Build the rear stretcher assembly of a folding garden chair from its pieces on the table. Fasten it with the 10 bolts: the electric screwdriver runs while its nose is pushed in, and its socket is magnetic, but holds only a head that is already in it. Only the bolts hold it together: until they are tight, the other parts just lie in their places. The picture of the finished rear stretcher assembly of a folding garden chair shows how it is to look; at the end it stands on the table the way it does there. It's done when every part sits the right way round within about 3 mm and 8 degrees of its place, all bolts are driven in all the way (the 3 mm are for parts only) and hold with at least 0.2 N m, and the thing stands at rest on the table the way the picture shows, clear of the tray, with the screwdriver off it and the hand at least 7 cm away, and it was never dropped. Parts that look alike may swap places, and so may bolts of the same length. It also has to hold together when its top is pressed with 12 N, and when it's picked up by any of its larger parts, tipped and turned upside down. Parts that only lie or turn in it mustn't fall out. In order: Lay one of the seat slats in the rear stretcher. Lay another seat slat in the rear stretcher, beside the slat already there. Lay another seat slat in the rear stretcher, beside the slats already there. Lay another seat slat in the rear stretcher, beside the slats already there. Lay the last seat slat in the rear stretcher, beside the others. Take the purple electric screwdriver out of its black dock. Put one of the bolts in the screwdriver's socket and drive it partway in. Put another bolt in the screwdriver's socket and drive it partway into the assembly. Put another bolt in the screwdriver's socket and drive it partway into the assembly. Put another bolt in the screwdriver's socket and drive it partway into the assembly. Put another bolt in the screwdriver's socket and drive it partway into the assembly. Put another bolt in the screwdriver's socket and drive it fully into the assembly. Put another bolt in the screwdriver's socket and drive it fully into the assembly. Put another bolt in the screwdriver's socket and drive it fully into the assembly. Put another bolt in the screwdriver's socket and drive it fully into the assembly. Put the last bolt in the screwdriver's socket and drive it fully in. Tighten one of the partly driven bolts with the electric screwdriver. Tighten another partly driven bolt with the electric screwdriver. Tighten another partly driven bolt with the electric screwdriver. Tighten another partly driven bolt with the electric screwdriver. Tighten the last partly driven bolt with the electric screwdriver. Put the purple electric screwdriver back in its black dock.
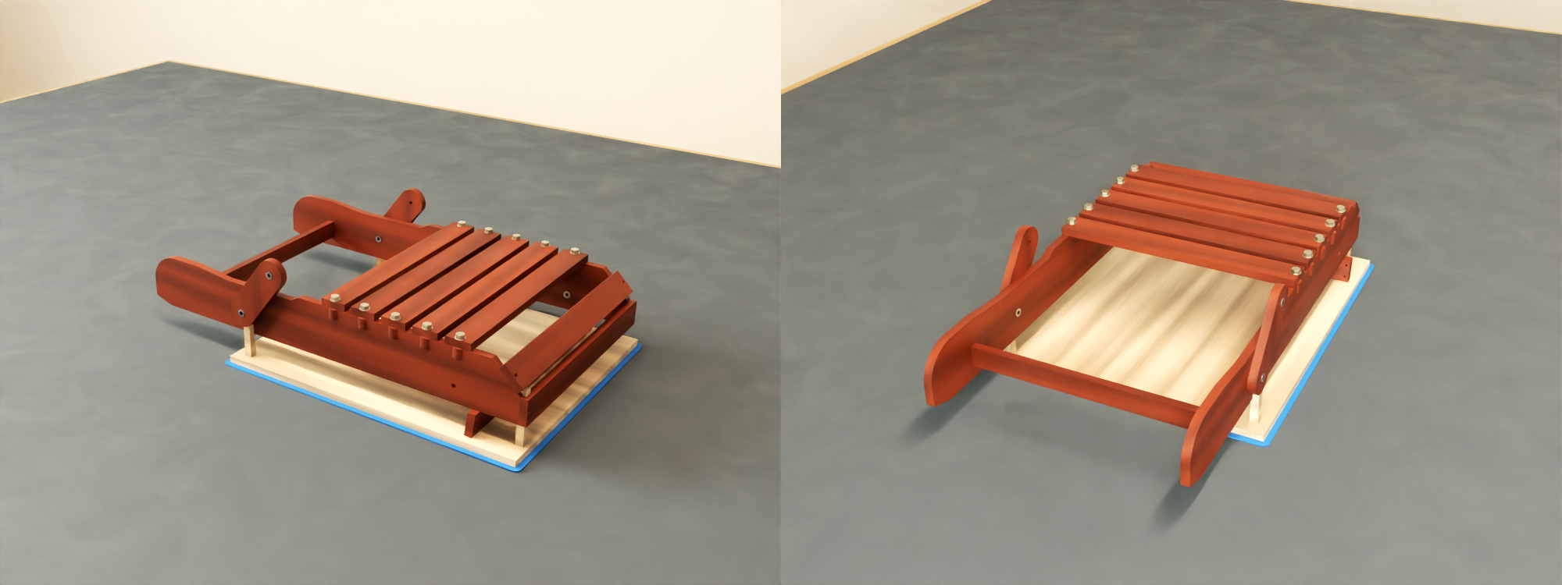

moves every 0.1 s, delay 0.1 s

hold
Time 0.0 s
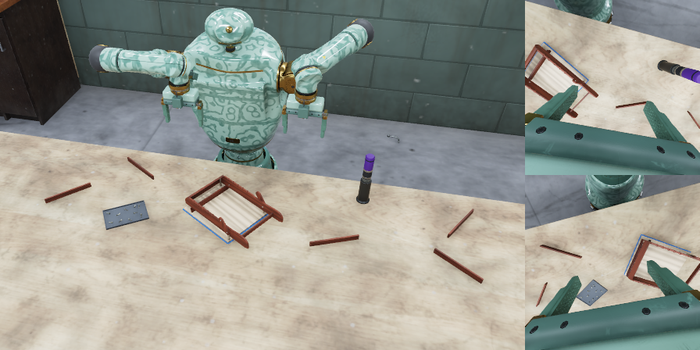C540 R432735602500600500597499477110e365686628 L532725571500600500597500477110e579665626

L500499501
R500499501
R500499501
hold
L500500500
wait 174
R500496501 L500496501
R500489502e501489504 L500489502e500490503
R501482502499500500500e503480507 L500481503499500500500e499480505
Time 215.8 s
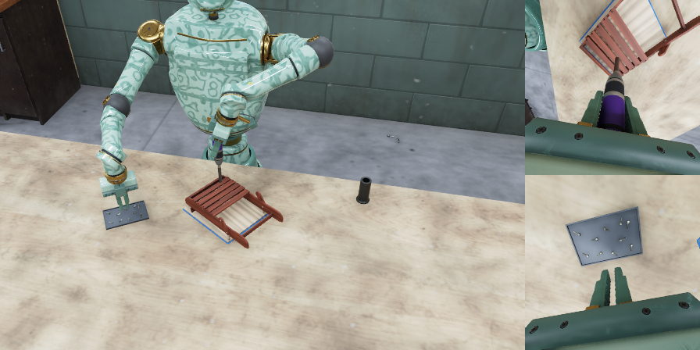C540 R383781545500600500593500536009e371727616 L460736562467594505486500401032e542661586

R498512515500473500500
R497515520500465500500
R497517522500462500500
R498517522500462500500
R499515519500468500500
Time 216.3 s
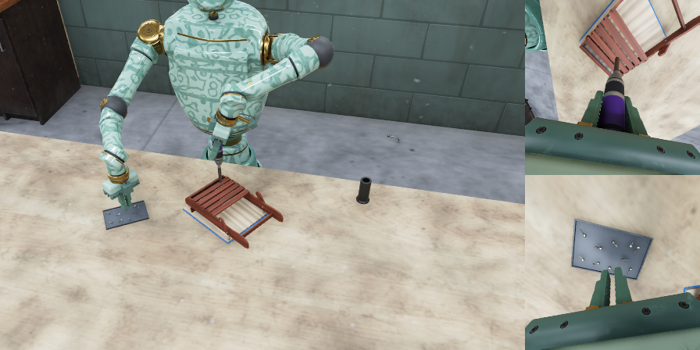C540 R381788553500600500562500578009e365733623 L460736562467594505486500401032e542661586

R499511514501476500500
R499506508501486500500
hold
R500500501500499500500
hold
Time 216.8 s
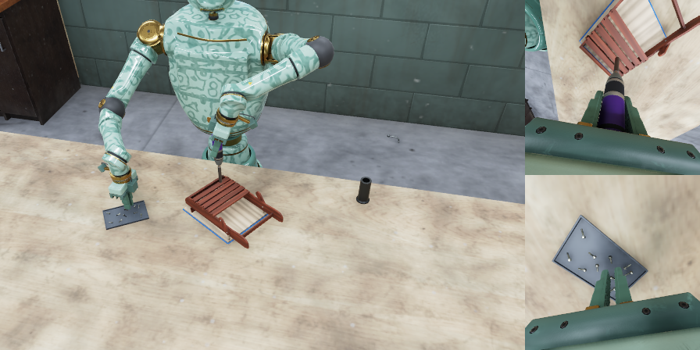C540 R381793559500600501529499596009e362737628 L460736562467594505486500401032e542661586

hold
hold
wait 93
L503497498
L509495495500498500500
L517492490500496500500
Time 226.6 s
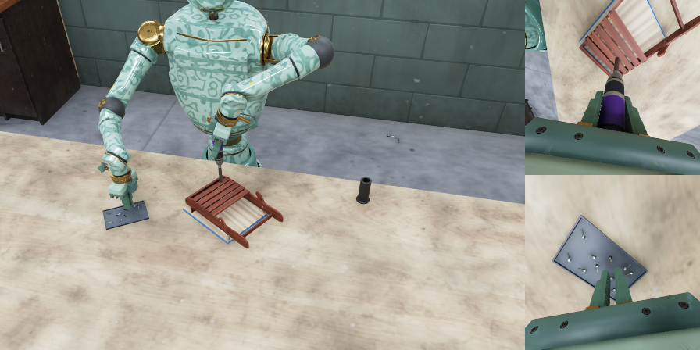C540 R381794559500600501529499596009e362737628 L461735561467594505486500401032e542661586

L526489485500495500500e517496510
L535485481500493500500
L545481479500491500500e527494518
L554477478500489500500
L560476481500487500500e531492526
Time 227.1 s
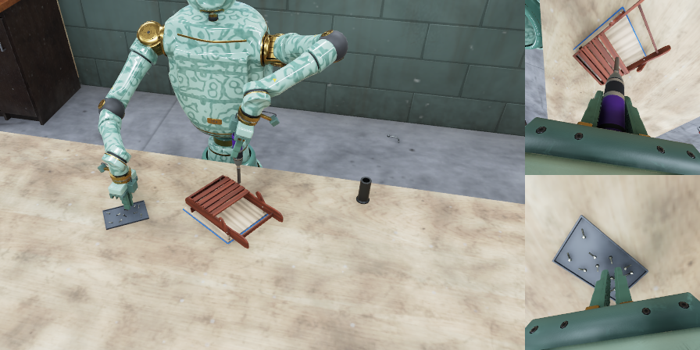C540 R381793558500600501528499596009e361738628 L480728552466594500499500400032e553659593

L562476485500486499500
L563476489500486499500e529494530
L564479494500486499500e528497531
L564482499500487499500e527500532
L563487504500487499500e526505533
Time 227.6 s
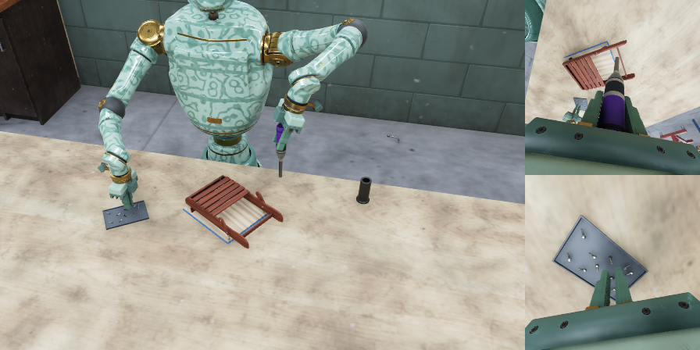C540 R381793559500600501529499596009e362737628 L514716545467594492525500403032e570657608

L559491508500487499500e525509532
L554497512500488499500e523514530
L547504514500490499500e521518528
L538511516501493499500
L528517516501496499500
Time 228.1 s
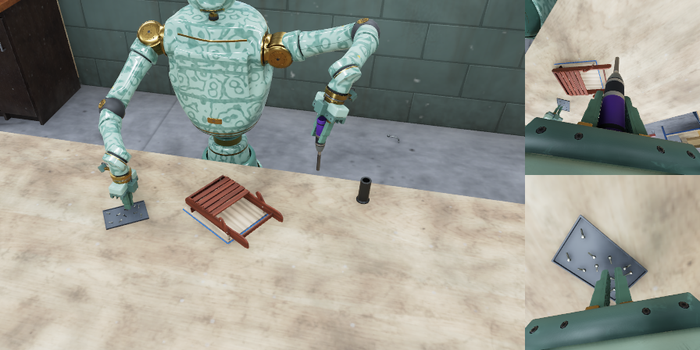C540 R381794559500600501528499596009e362737628 L543715551469594484545500411032e584664626

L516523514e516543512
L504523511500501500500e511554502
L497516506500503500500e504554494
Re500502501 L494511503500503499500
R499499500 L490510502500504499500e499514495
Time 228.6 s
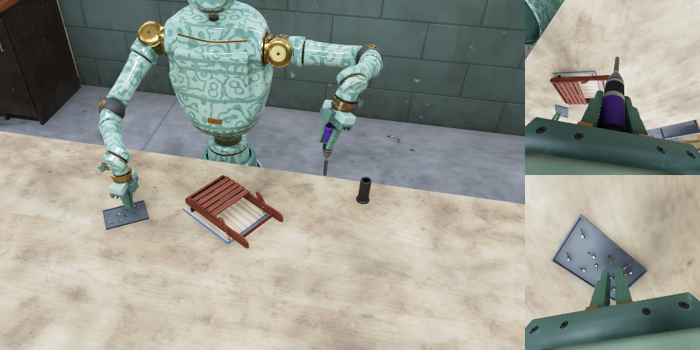C540 R381794559500600501528499596009e361738628 L547726556469594485544500410032e591689630

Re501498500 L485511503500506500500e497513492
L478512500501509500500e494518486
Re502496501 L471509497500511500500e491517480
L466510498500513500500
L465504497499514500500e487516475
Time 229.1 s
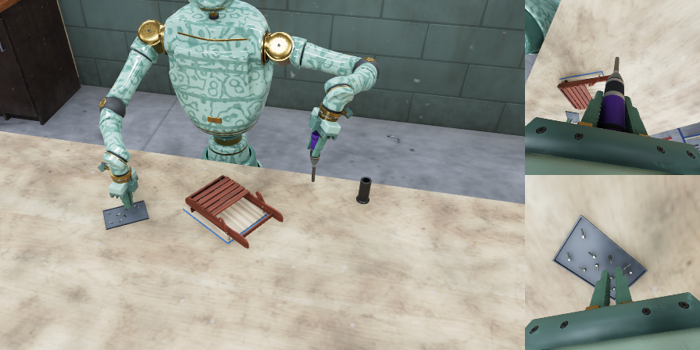C540 R381794559500600501529499596009e362737628 L536733556468594490530500405032e588698623

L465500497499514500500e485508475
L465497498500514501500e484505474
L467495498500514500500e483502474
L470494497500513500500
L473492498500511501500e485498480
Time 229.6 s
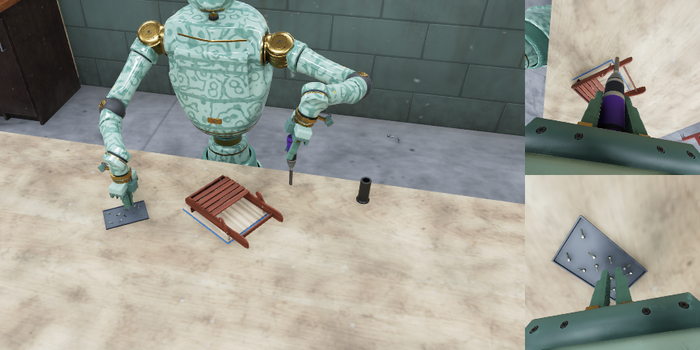C540 R381793559500600501528499596009e362738628 L517733554467594499503500400032e580703609

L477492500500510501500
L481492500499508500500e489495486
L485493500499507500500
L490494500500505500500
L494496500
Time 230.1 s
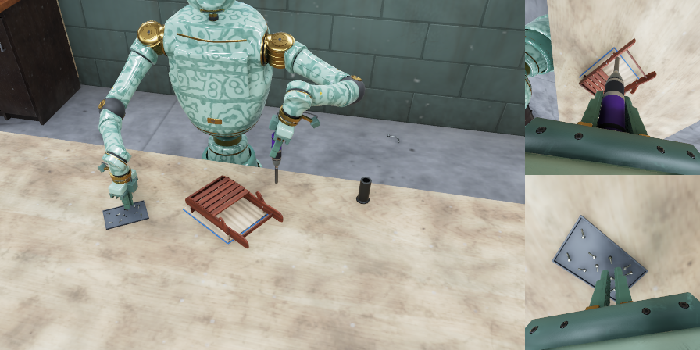C540 R381793559500600501528499596009e362738628 L507729553467594504487500401032e573702600

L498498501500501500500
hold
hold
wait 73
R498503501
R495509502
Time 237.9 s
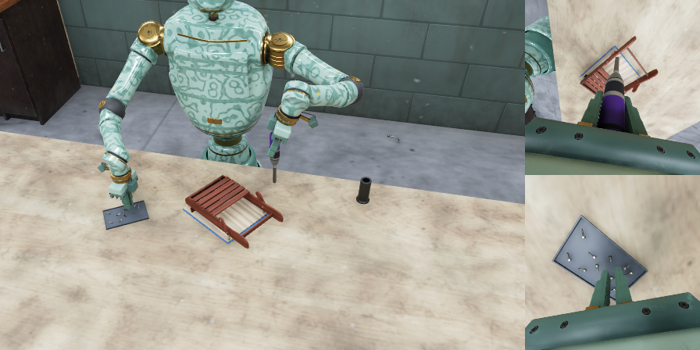C540 R381793559500600501528499596009e362738628 L506729553467594505485500401032e571702599

R494512502
R496511502
R499507501
R500504501
R500503501
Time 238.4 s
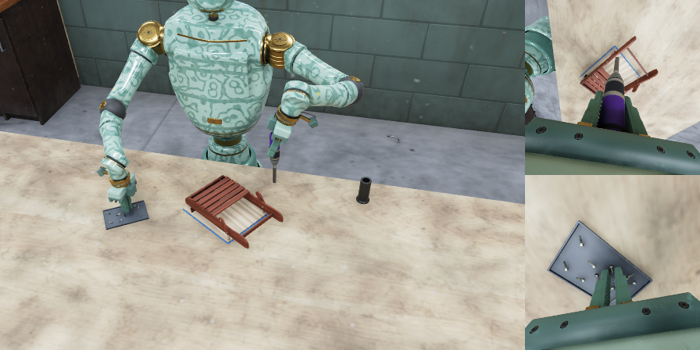C540 R379799559500600501529499596009e362739629 L506729553467594505485500401032e571702599

R500502501
R501501500
hold
hold
R500501500500500500497
hold
